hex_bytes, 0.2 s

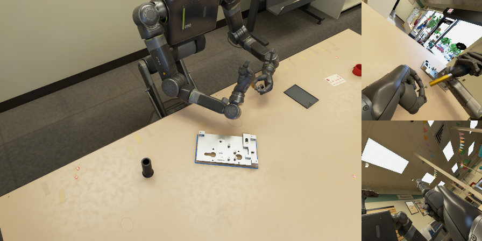R 258 799 1002, -23 -39 89, 80 -60 -6, 0, tips 67 94 79, 21 35 71, 5 30 67, -11 26 62, -27 39 74. L 355 977 1011, -86 19 -48, -50 -6 87, 0, tips 17 -38 106, 19 -52 108, 6 -44 69, -10 -42 62, -22 -40 55. Base. Camera 1057, 0 77 64, 100 0 0

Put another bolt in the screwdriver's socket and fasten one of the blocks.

800800800800800800FFF80080080080080080080080080080080080080080080082B7ED8137EC7FF798FFF800800800800800800800800800800800800800800800800800800
